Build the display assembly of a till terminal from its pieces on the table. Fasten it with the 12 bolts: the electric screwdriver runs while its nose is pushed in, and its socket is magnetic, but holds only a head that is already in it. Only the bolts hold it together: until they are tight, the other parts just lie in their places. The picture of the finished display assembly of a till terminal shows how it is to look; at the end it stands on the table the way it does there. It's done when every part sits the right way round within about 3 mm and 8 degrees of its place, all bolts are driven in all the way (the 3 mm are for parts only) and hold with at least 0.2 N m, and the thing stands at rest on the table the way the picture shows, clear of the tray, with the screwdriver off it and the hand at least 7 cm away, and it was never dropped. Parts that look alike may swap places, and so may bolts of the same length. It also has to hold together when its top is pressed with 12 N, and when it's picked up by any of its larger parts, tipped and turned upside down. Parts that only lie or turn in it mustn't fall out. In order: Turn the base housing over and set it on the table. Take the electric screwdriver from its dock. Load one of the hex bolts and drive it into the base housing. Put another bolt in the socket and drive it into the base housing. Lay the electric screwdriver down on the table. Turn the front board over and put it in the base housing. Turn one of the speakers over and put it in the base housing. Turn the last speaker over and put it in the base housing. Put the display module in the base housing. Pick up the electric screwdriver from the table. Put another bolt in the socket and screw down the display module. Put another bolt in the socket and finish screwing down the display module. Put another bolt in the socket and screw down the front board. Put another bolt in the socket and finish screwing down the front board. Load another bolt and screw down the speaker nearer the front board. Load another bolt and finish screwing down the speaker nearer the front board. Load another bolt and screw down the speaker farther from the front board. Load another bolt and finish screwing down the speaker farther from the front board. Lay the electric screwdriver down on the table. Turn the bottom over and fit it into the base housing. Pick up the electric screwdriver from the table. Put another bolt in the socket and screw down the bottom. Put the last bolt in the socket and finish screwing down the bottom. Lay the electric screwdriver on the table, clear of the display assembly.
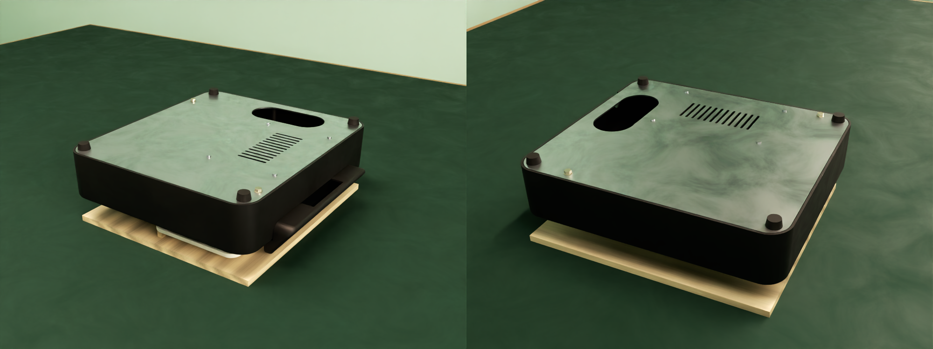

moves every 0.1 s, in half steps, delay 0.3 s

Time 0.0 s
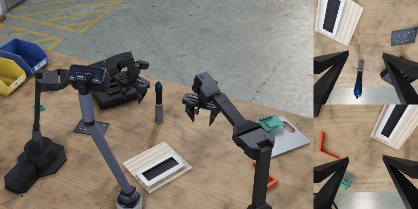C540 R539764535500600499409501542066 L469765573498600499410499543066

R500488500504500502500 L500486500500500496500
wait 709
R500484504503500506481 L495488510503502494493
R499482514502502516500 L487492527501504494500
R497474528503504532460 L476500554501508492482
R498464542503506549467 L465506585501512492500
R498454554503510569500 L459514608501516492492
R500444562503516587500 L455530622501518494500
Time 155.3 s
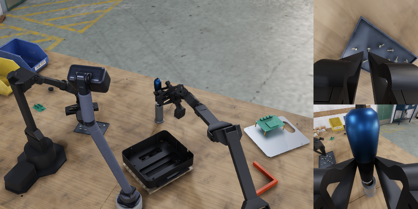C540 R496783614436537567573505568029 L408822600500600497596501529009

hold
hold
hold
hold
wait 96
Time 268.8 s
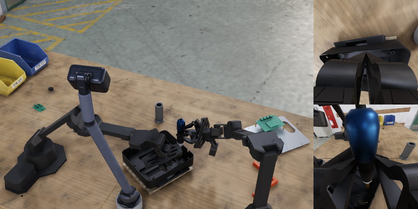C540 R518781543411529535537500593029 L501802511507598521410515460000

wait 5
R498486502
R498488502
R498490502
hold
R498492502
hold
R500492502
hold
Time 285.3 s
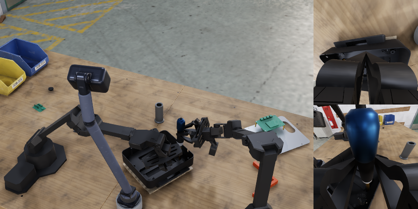C540 R518781544411530535538502593029 L501802511507598521410515460000

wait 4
R498474498
R498462500508500503500
R498448500510500503500
R496438498
R492432495
R489430493
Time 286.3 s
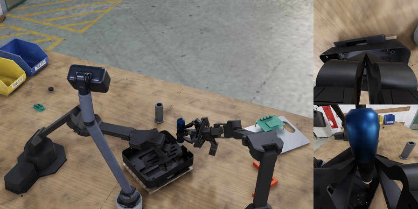C540 R518781544411530535537502593029 L501802511507598521410515460000

R487438491510500503500
R492460495508500503500
R498484502
R502490504
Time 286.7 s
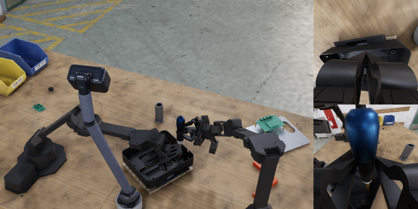C540 R517777543411530535538502593029 L501802511507598521410515460000

R504492504
hold
hold
hold
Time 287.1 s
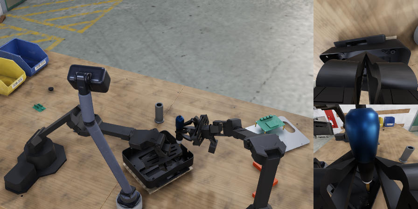C540 R516776542411530536537499593029 L501802511507598521410515460000

hold
hold
hold
hold
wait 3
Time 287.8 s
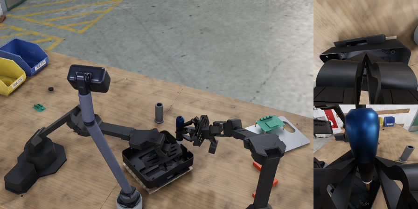C540 R517776542411529536537500593029 L501802511507598521410515460000

hold
hold
hold
hold
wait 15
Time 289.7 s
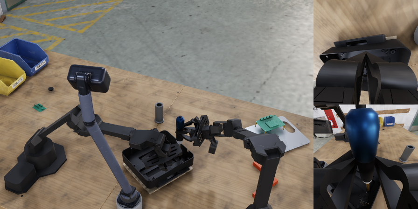C540 R517777542411529536537500593029 L501802511507598521410515460000

hold
hold
hold
hold
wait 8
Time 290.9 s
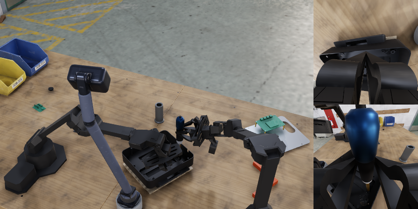C540 R517777542411529536537500593029 L501802511507598521410515460000

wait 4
R502488504
R504496504
R504502504
R504502504
R504498504
R502496504
R504494504
R504494504
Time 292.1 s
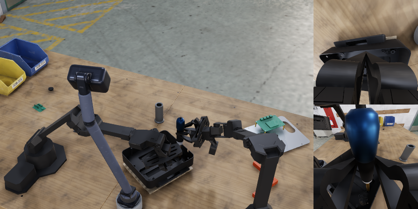C540 R517778542411529536537499593029 L501802511507598521410515460000

R504492504
R504492504
hold
R504490504
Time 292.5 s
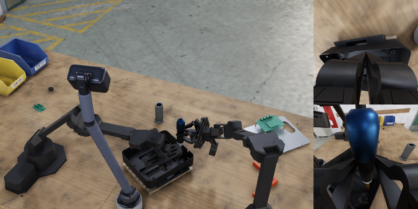C540 R517780542411529536537499593029 L501802511507598521410515460000

R504492504
hold
R498490504
R491486505
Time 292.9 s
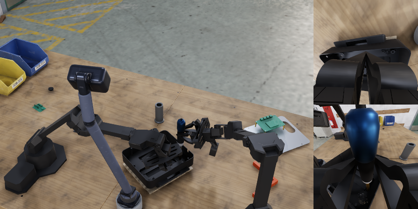C540 R518780543411529536537500593029 L501802511507598521410515460000

R487482505
hold
R491480507
R499482512
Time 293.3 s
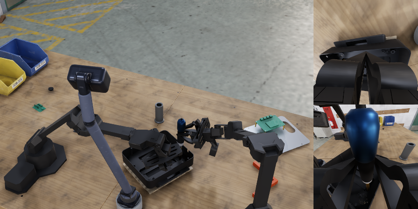C540 R518780543411529536538500593029 L501802511507598521410515460000

R501484514
R503482512
hold
hold
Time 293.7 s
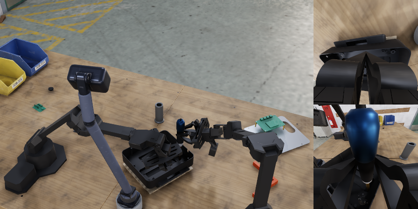C540 R517781543411530536538500593029 L501802511507598521410515460000

hold
hold
hold
hold
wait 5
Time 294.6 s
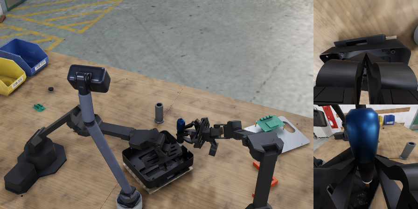C540 R518781544411529536537501593029 L501802511507598521410515460000

hold
R499484508
R497484508
R497486508
hold
R497488506
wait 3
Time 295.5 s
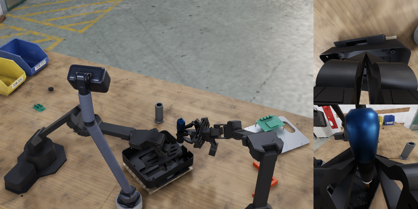C540 R518781544411529536538501593029 L501802511507598521410515460000

R495486506
hold
R495484506
hold
R499486508
R503486512
hold
R501486508
R498480504
R494476499
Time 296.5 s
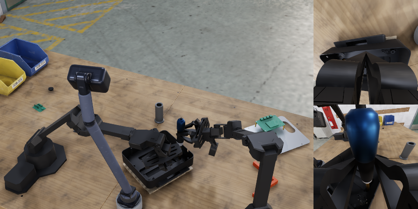C540 R518781544411529536538502593029 L501802511507598521410515460000

R492476497
hold
R494476497
R494476497508498501500
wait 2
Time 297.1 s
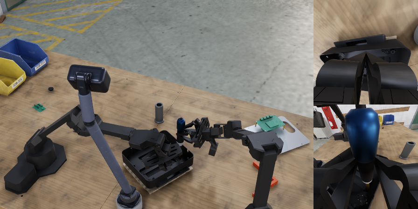C540 R518781544411529536538502592029 L501802511507598521410515460000

hold
hold
hold
hold
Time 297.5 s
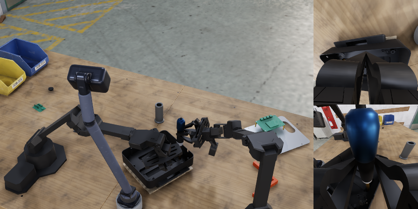C540 R518781544411529536538502592029 L501802511507598521410515460000

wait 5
R496478500
R496480498
R496482498
R496484498
R496484500
R496484502
R498486504
R501486506
R500482502
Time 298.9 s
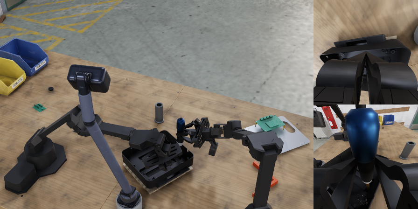C540 R517781544411529536538502592029 L501802511507598521410515460000

R496476498
R494474495
hold
R498478502
R503484506
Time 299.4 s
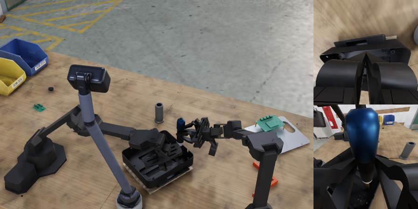C540 R518781544411529536538502593029 L501802511507598521410515460000

R505486509
hold
R501482506
R496476502
R496476500
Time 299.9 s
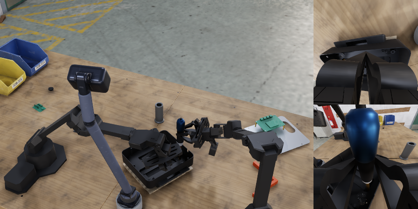C540 R517781544411529535537501593029 L501802511507598521410515460000

hold
hold
R498478500
hold
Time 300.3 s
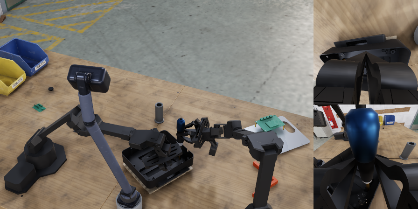C540 R518781544411529535537501593029 L501802511507598521410515460000

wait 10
R498482500
R498484500
R498486500
R498488500
R498490500
hold
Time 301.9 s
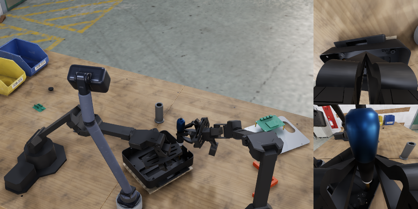C540 R517781544411529536537501593029 L501802511507598521410515460000

R498490500
hold
R496488500
R496486502
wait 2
R501486508
R503486510
hold
R501484508
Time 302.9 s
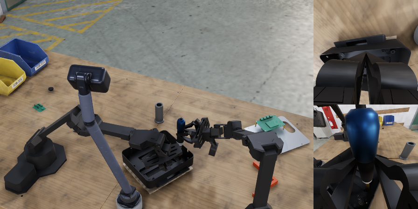C540 R518781544411529536538501593029 L501802511507598521410515460000

R498478502
R494476497
hold
hold
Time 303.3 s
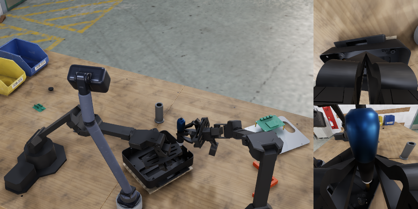C540 R518781544411529535537502593029 L501802511507598521410515460000

R496478498
R498478498
hold
hold
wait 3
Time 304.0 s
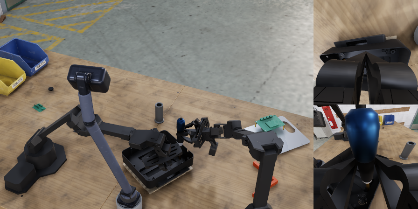C540 R518781544411529536538502593029 L501802511507598521410515460000

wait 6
R498480498
R498482498
hold
R498484496
hold
R498486498
R498484498
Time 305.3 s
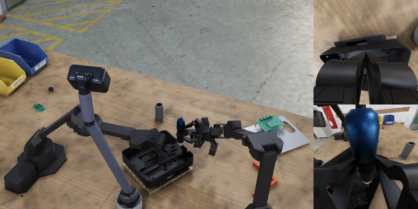C540 R518781544411529536538501593029 L501802511507598521410515460000

hold
R496482500
R496480500
hold
R498482500
R502486504
R503488506
R505488507
R504486504
R498482498
R495480493
